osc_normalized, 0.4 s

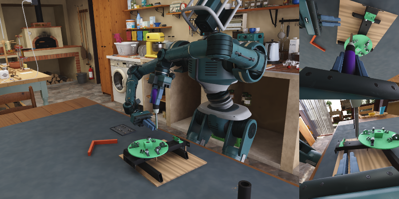R 359 -109 102, 0 96 -29, 100 3 9, 7. L 397 -41 259, 34 -2 -94, 7 100 0, 29. Base. Camera 1094 800 584, -60 -75 -28, -77 63 -5

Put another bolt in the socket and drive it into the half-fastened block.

[-0.014, -0.398, 0.035, -0.472, -0.446, 0.234, 0.84, 0.464, 0.299, 0.026, 0.000, 0.000, 0.000, 1.00, 0.000, 0.000, 0.000]
